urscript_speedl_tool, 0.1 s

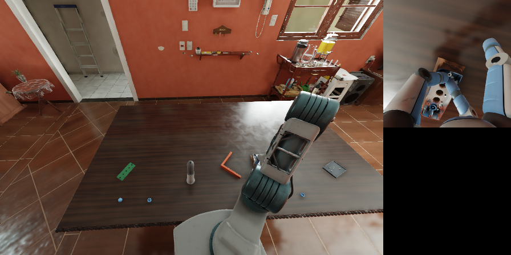R 413 770 426, 1 100 1, -88 0 48, 0, tips 0 -9 156, 98 0 156, 0 8 155, -98 0 156. Base. Head -11 44. Camera 807, 0 70 72, 100 0 0

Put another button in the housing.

speedl(in_tool([0.001, 0.000, 0.012, 0.00, 0.00, 0.00]), a=5)
rq_move(255)
set_thumb([0.000, 0.000, 0.000])
set_index([0.000, 0.000, 0.000])
set_middle([0.000, 0.000, 0.000])
set_ring([0.000, 0.000, 0.000])
set_base([0.000, 0.000, 0.00])
set_head([0.00, 0.00])
